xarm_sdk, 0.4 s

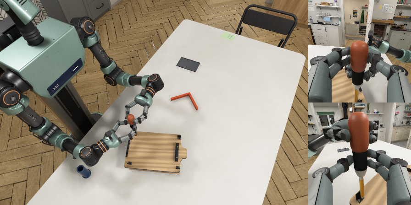R 502 -18 215, 33 95 1, 95 -33 -1, 22, tips 0 -19 145, 12 21 146, -12 21 146. L 505 -7 264, 1 -100 -4, -100 -2 1, 27, tips 0 21 145, 12 -23 146, -12 -23 146. Base. Camera 869 -334 1088, -32 46 -83, 86 51 -5
right.set_servo_cartesian([502.2, -18.5, 215.3, -48.4, -89.3, -60.6])
right.set_gripper_position(151)
right.move_thumb(0.0, -18.8, 144.7)
right.move_index(11.5, 20.8, 146.2)
right.move_middle(-11.5, 20.7, 146.2)
left.set_servo_cartesian([504.9, -7.0, 263.5, 163.3, -87.5, -72.4])
left.set_gripper_position(184)
left.move_thumb(0.0, 21.2, 145.0)
left.move_index(11.5, -23.2, 146.1)
left.move_middle(-11.5, -23.2, 146.2)
base.move(0.0, 0.0, 0.0)

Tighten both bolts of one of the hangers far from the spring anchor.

right.set_servo_cartesian([502.2, -18.4, 213.4, -45.1, -89.3, -63.9])
right.set_gripper_position(53)
right.move_thumb(0.0, 12.6, 126.9)
right.move_index(11.5, -5.7, 134.7)
right.move_middle(-11.5, -5.8, 134.7)
left.set_servo_cartesian([505.1, -5.9, 261.8, 164.7, -87.5, -73.9])
left.set_gripper_position(86)
left.move_thumb(0.0, -10.9, 128.9)
left.move_index(11.5, 3.3, 135.9)
left.move_middle(-11.5, 4.6, 134.3)
base.move(0.1, 0.1, 0.0)
